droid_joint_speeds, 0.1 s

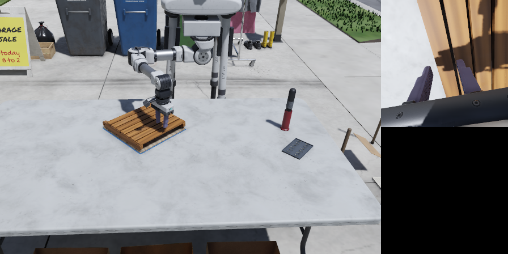R joints 82 92 -88 111 -89 95 76, 644 -221 860, -5 -5 -100, -74 -67 7, 42. Torso joints 581. Base. Camera 2020 -190 1727, -84 7 -54, 6 100 2

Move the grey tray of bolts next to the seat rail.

[0.00, -0.01, -0.01, -0.02, 0.00, 0.00, -0.02, 0.62, 0.000, 0.005, -0.011, 0.00]
